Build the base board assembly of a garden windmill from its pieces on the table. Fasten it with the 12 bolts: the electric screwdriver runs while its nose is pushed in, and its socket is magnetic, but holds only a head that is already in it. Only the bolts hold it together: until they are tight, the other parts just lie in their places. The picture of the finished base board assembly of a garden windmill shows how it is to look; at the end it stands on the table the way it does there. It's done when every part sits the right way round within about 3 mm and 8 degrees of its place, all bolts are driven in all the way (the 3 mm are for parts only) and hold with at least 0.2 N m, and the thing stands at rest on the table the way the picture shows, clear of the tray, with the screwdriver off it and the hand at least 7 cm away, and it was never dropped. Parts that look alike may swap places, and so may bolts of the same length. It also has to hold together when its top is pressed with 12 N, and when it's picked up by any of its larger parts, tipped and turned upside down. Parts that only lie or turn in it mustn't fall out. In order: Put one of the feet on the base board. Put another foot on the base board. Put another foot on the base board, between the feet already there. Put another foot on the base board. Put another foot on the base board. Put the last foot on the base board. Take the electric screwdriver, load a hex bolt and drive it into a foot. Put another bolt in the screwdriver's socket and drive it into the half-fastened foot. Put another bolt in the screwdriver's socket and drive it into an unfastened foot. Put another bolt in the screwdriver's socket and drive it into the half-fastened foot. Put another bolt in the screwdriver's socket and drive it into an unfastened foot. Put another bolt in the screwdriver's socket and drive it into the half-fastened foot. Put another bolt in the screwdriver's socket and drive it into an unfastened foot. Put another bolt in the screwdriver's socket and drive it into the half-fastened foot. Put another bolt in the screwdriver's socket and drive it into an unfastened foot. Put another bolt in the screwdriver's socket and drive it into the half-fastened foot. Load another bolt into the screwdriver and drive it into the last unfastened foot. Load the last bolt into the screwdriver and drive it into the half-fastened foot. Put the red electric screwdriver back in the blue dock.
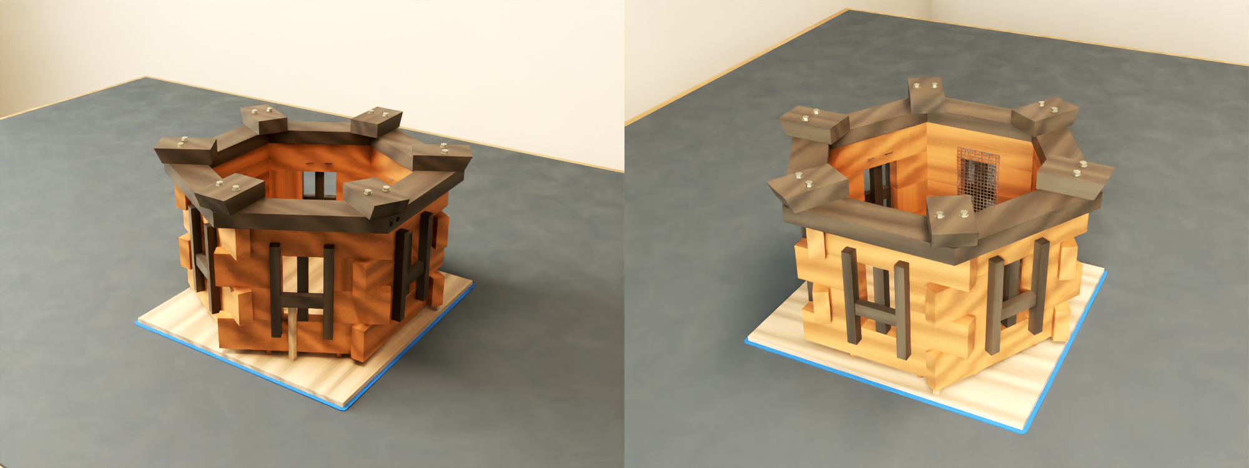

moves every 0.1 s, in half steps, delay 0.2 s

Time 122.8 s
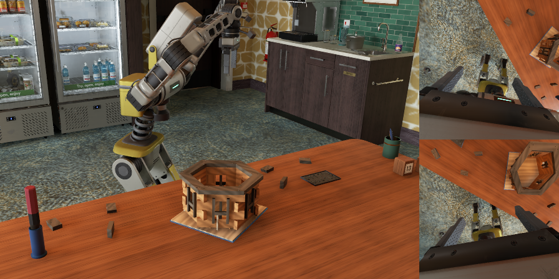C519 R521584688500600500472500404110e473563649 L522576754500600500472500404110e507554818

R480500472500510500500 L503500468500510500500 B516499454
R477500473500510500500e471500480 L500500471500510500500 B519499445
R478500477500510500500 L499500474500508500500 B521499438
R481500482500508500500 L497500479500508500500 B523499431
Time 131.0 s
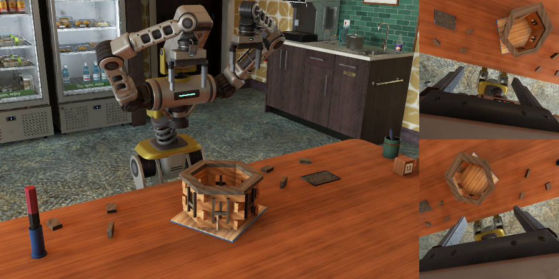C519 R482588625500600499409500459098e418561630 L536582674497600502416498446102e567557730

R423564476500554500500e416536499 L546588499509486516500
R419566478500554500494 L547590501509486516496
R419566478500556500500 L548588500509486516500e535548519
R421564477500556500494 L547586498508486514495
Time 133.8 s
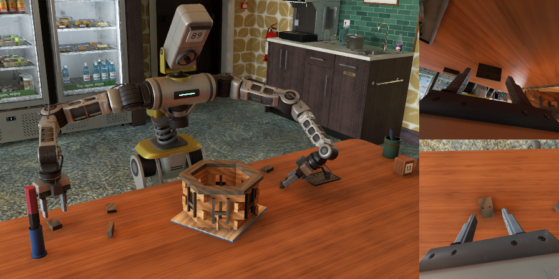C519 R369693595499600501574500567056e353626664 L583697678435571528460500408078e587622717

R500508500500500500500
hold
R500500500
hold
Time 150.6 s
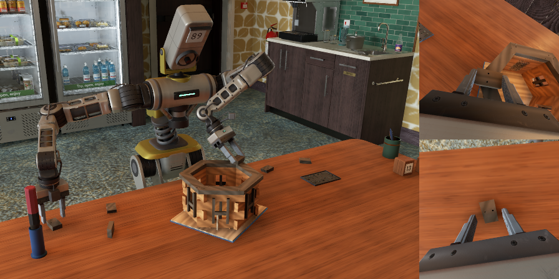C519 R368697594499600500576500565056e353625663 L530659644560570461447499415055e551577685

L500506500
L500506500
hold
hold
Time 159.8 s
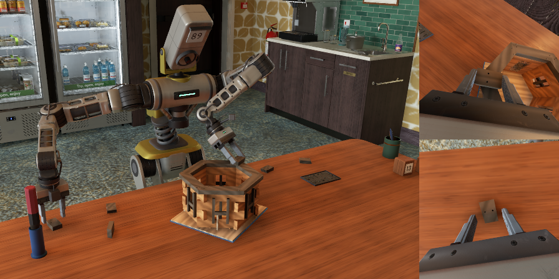C519 R368697594499600500576500565056e353625663 L531660644561569461447498415055e551578684

R500520500500500500493
R501524502 L500498500
R499522503500500500497e500488491 L500496500
R500516500 L498490501
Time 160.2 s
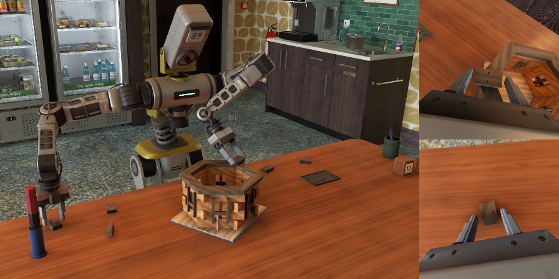C519 R368700594499600500576500565051e353623661 L530661644560570461447498415072e551578684

R500508500500500500460 L499482503
R500502500499500498460 L502474504499498503500
R500500500500500500490 L514474507495494509503
R500500500500500500490 L533480509494490516500e546484543
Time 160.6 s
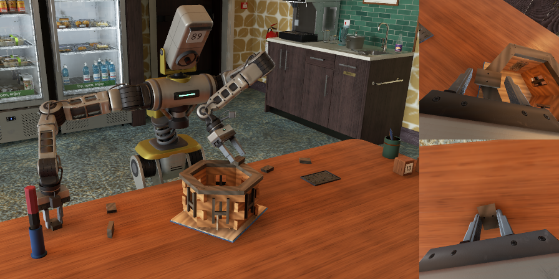C519 R368703594499600500576500565033e354622660 L530658645559570461447498415072e552577686

R500500500500500500490 L554492517491484524493
L570504527487480530500
L577516537485478535493
L574524547487476539500
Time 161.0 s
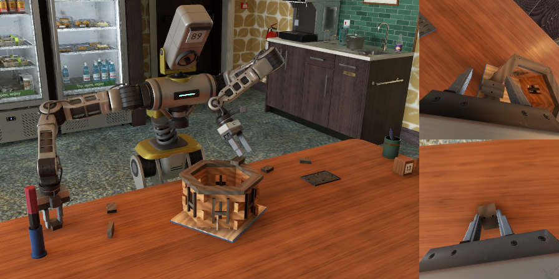C519 R368703594500600500576500565033e354621660 L539654648553576462456486411068e562574695

L569526559489474538497
L562528568491472537500
L555532576493470538500e554576647
Re499496498 L549536579495470537500e537592652
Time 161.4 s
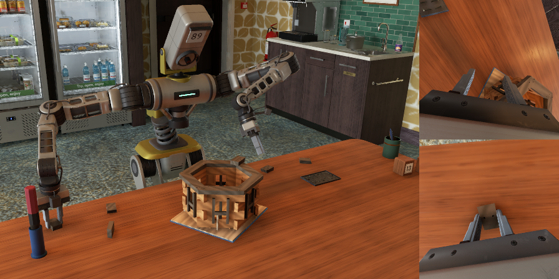C519 R368703594500600500576500565033e354621660 L555659659536586463481468407063e583582720

L545538583497470537495
L538538584497470537500
L531540587499470536500
L527544587502468534500
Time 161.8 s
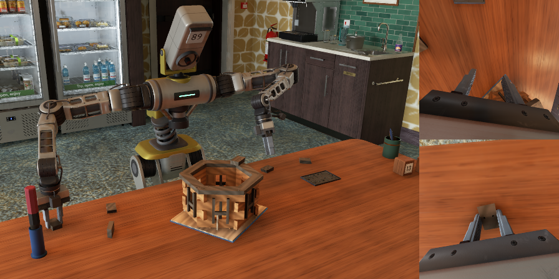C519 R368703594500600500576500565033e354621660 L565667677518592466512463408058e591600753

L520544587505468535500
L513546591505468535500e435544598
L507548592507468534503
L503548589509468533500e435526569
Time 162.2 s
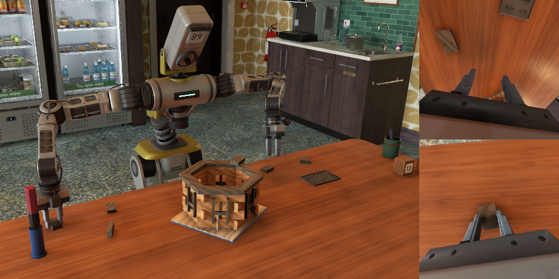C519 R368703594500600500576500565033e354621660 L570677696499595469543472414058e582615781

Re500498500 L496550579511472533496
L493550567511476528500e459512534
L491548548509482520500
L492542530506488513500e494492505
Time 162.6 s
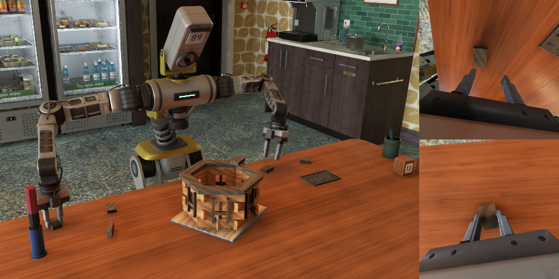C519 R368702594500600500576500565033e353622660 L571688714482595473566491426057e568620797

Re500498500 L493530514503492507500
L496518502e512482492
Re499504503 L499508498
L499502498e506490495
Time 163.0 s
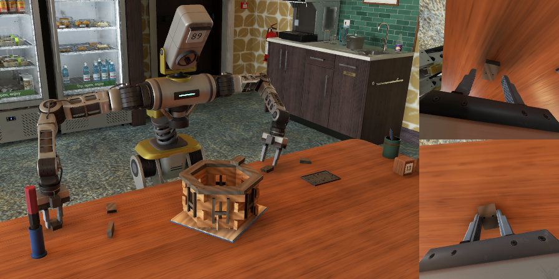C519 R368703594499600500576500565033e354620659 L569696720476594475573500431057e565620800

Re499506503
Le504494498
hold
hold
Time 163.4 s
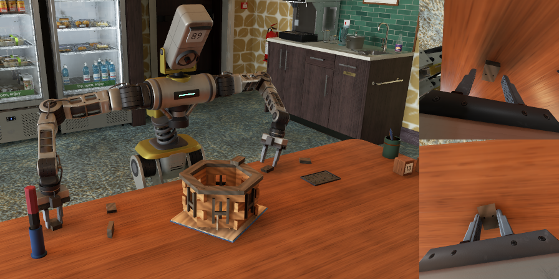C519 R368703594499600500576500565033e354620659 L569697720476594475573500431057e566619799

hold
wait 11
R500498500
R500492500
R503482501500498500500e497492503
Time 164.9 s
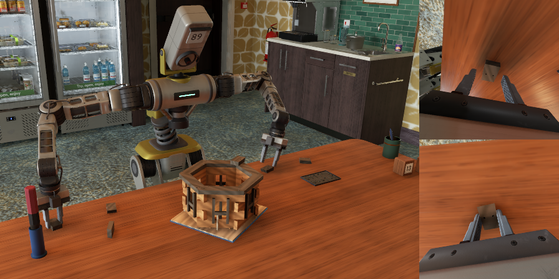C519 R368703594500600500576500565033e354621660 L569696720476594475573500431057e566618799

R508470503
R520458506500496500500
R536450507500492500500
R552446513502486499500
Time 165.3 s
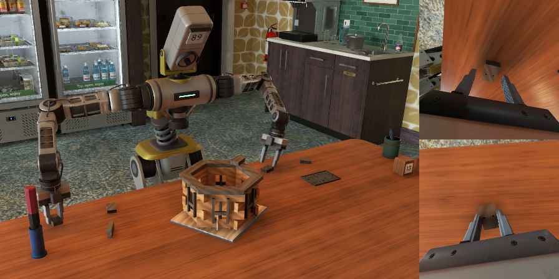C519 R370697595500600500575500566033e353620661 L569696720476594475573500431057e566618799

R568446515502484499500
R580450516500482500500
R585452518500480500500
R585452518502480499500
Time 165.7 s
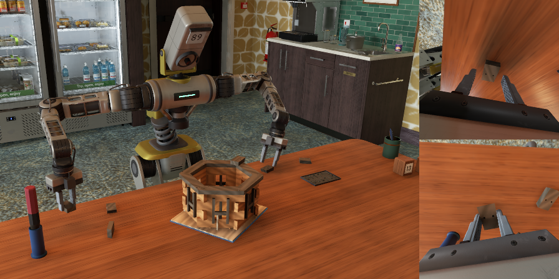C519 R382686597500600500568500574033e352619662 L569696720476594475573500431057e566618799

R587452517502482499500
R588454519500482500500
R588456519500480500500
R588456519502480499500
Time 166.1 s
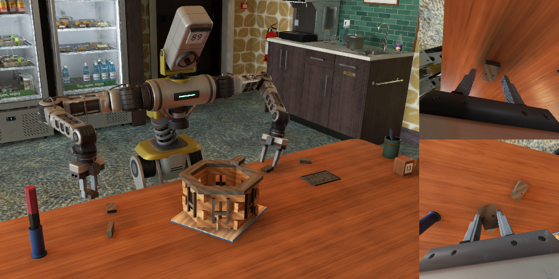C519 R402675601499600500556500583033e354617657 L569696720476594475573500431057e566618799

R591458520502482499500
R591462520501482497500
R591464520499482498500e543466441
R592464519500480500500 Le502496499
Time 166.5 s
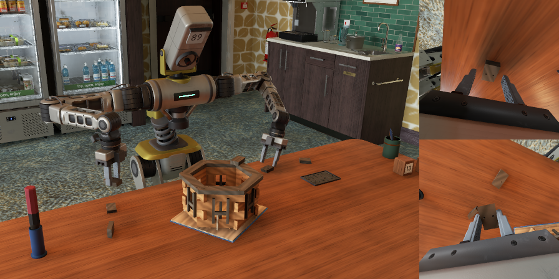C519 R422665606499600500543500590033e360613646 L569696720476594475573500431057e566618799

R594466518502480499500e561458437
R593468521502482499500 Le496508502
R595470520499482498500e572454447
R594478523499480498500
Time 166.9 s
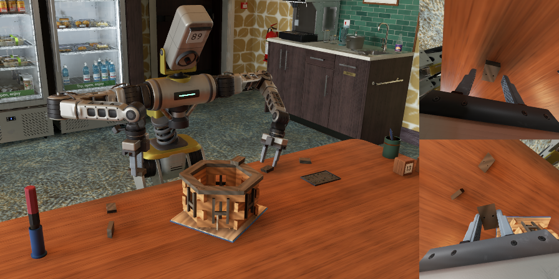C519 R442657610499600500529500596033e371606631 L569696720476594475573500431057e567617799

R596478522499480498500
R593488521502482499500
R591500520502482499500
R581510518499484498500
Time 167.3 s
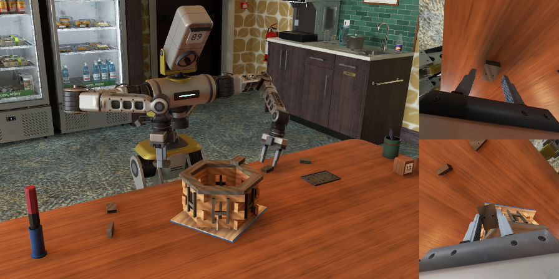C519 R463652615500600500515500599033e389597620 L569696720476594475573500431057e566619799

R563520513499488498500e562492482
R543526507499492498500
R521528503
R507524501500498500500
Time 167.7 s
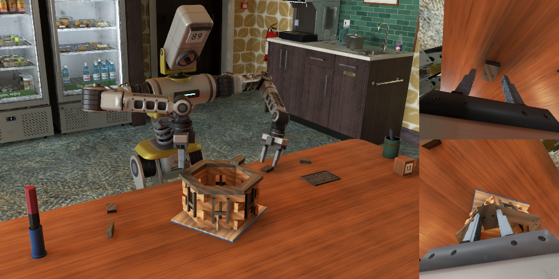C519 R480655618500600500504500600033e407594614 L569696720476594475573500431057e566618799

R501516502
R500508500
hold
hold
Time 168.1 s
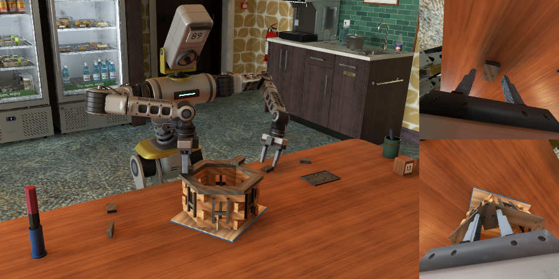C519 R481660619500600500503500600033e410596613 L569696720476594475573500431057e567618799

hold
R500500500
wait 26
R500502500
R500506500
R501508502
R501506502
R500504500
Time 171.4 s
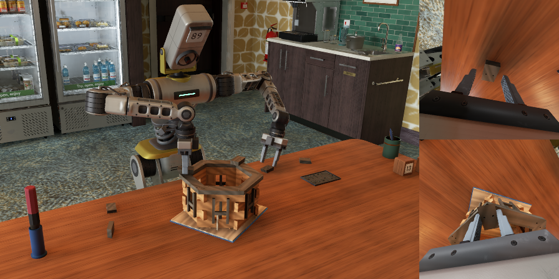C519 R481661618500600500503500600033e410596613 L569696720476594475573500431057e567618799

R500504500
R500504500
R500504500
R500504500
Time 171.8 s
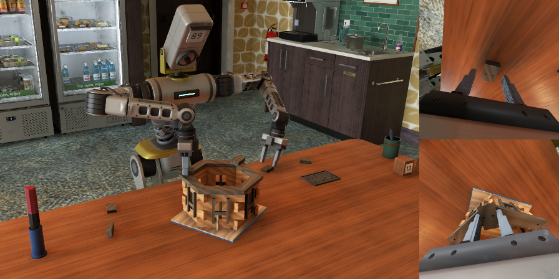C519 R482662619500600500503500600033e410597613 L569696720476594475573500431057e567618799

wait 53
R500504500502500499517 L499502498500500500503
L498508496
R500500500 L499514494500502500491
L498520492
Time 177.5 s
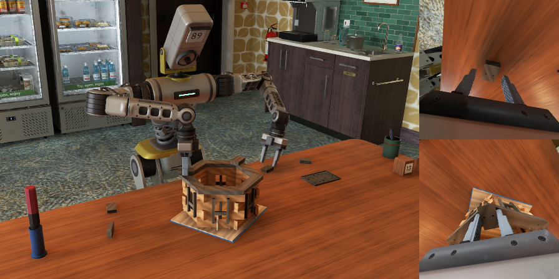C519 R482662619500600500502500600045e410597613 L569696720476594475573500431060e567618799

L497522493499500498490e520488482
R500494500 L496516495
R499484498 L497510497500500500460
R497474497498500501500 L499504498500500500460
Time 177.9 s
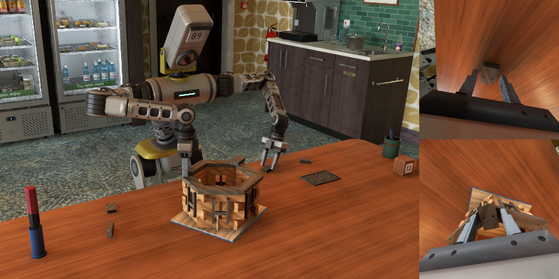C519 R482662619500600501503499600050e410597613 L568701718476594475572500431048e570616795

R492470493500500504503 L500502500500500500490
R479474483500500509500 L500502500500500500490
R463482473500500513506 L500502500500500500490
R444498460500498520500
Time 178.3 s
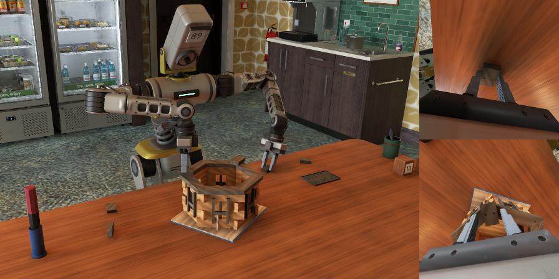C519 R481657618499600500503500600053e410595613 L568701718476594475572499431033e571616795

R430512448498498525506
R426524444498498529500e486502504
R426532444498498529506 Le505494496
R426538444498496529500
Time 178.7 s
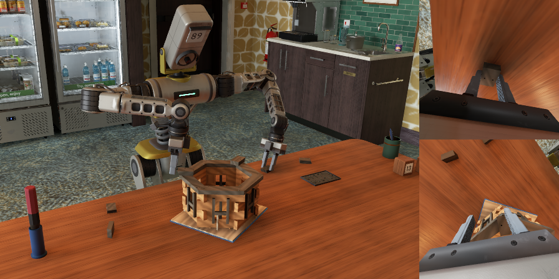C519 R469656609485599500502500600065e406595614 L568701718477594475572499431033e571616795

R427546446499496531504
R431552450501498530500
R436556457500498529500
R438562460498498529500
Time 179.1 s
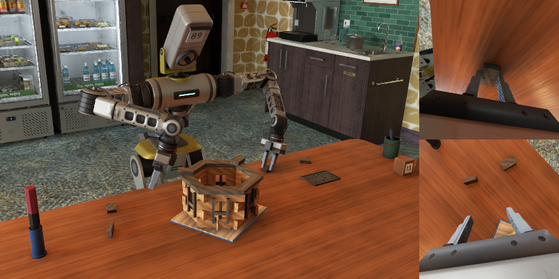C519 R452665597463593499499501600075e404597614 L568701718476594475572499431033e572615794

R443566462498498529500
R448570469499496527500
R453570475498496525506
R458564480498498521500
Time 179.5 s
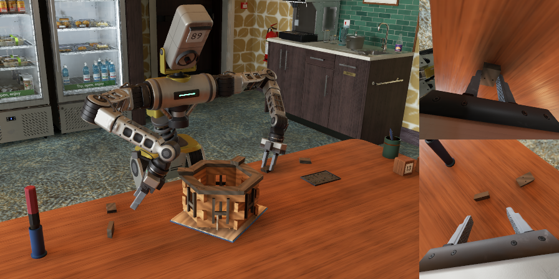C519 R438678588443582499498500600075e408604612 L568701718476594475572499431033e572615794

R462554484500498515496
R470540492500500509500
R477528497
R486518498
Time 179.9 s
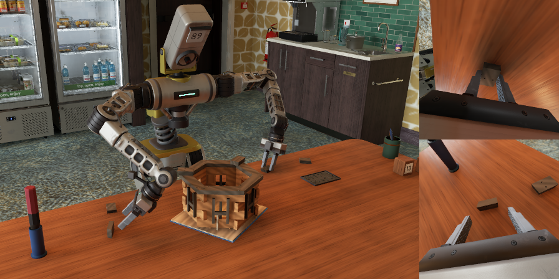C519 R428692583430572498496499600077e413612611 L568701718476594475572499431033e572615794

R491510500
R496504502
hold
R500500500
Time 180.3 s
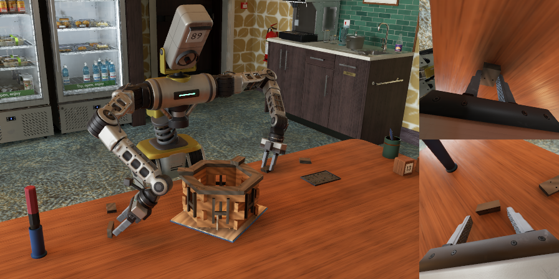C519 R425697583429571498496500600077e412614611 L568701718476594475572499431033e572615794

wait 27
L500500500
L500496500
L499486498
L496472495502504499500
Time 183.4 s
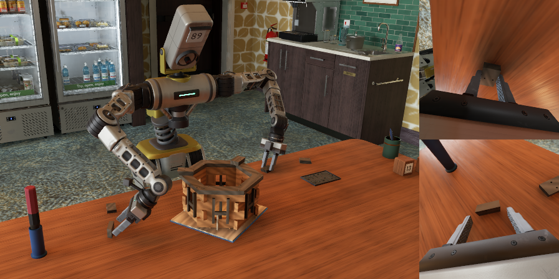C519 R424697583429571498496500600077e412614611 L568701718476594475572499431033e572615794

L491460489501510497500
L478452477500518496500
L466446465502528495500
L454444453503538492500
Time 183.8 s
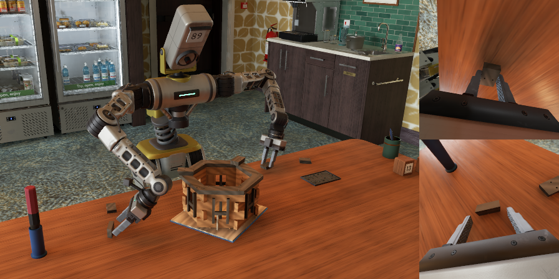C519 R424697583429571498496500600077e412614611 L567696717477594476570499428033e571615795

L446444445503544492500
L445446442503546492500
L444448440503546492500
L440450437504546494500
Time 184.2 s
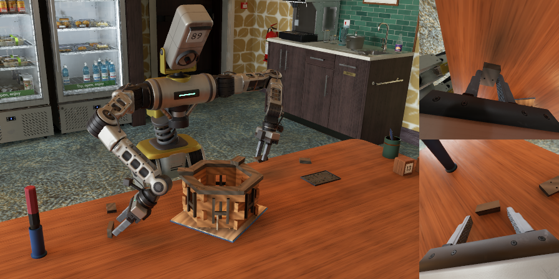C519 R424697583429571498496500600077e412614611 L557683707477596484548497412033e579614785

L440452437503548497500
L440454437503548497500e529460366
L440454437504546498500
L442456436504546500500
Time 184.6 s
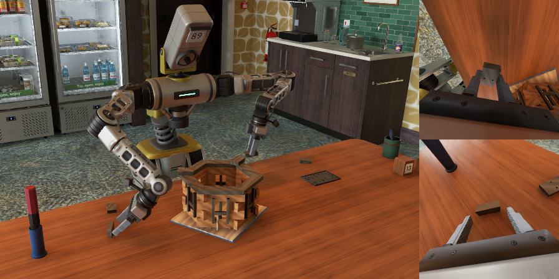C519 R424697583429571498496500600077e412614611 L544672694478597495513498401033e591609759

L441458434503548501500
L439458433503548501500
L437460434503548503500e462470383
L434466433504548505500
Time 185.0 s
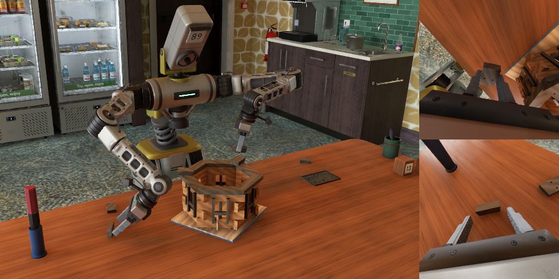C519 R424697583429571498496500600077e412615611 L531662679479598506477501403033e591600729

L436470433503546505500
L434476433503546507500
L434480433503546507500
L437488434503544507500
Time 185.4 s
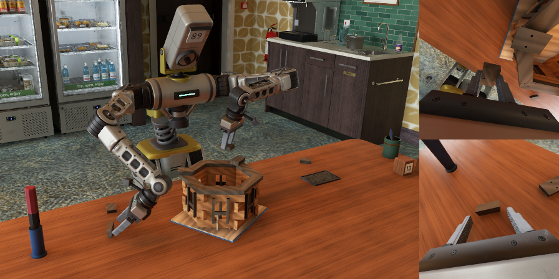C519 R424697583429571498496500600077e412615611 L517654665481597517443503418033e580596704

L441500439504542509500
L453514451503534507500e437514445
Re504496500 L466524465503524505500
L482526480501512502500e475516479
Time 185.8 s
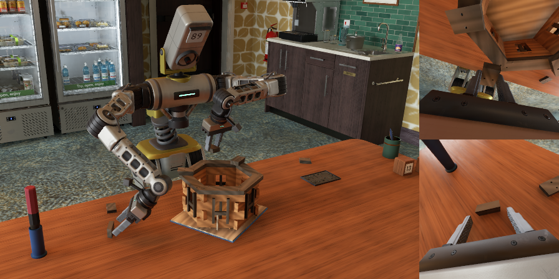C519 R424697583429571498496500600077e412614611 L503652650482595527418501442033e565598686

L493528490498504501500
L500522496
L500510500
L501504502500500500500
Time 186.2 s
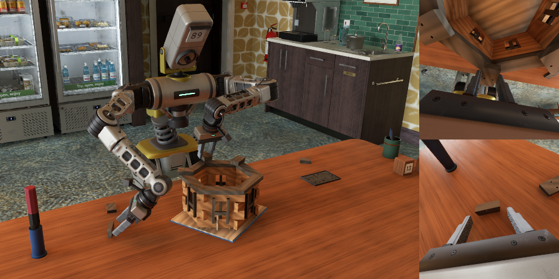C519 R424697583429571498496500600077e412615611 L498657645484594530412500452033e558602680

hold
hold
L500500500
hold
